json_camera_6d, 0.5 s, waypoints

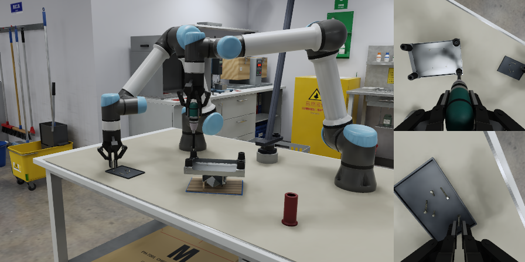R -362 138 1504, -1 98 22, -94 7 -34, 8. L -12 -78 1359, -1 98 21, -97 -6 23, 35. Camera 503, 0 -98 -22
{"right": {"position": [-0.362, 0.138, 1.504], "rotation": [0.345, 0.206, -0.916, -0.938, 0.069, -0.338], "gripper": 0.008}, "left": {"position": [-0.012, -0.078, 1.359], "rotation": [-0.236, 0.205, -0.950, -0.972, -0.064, 0.227], "gripper": 0.035}}

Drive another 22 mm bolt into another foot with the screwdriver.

{"right": {"position": [-0.361, 0.144, 1.506], "rotation": [0.337, 0.207, -0.918, -0.941, 0.067, -0.330], "gripper": 0.009}, "left": {"position": [-0.012, -0.072, 1.360], "rotation": [-0.236, 0.205, -0.950, -0.972, -0.064, 0.227], "gripper": 0.025}}
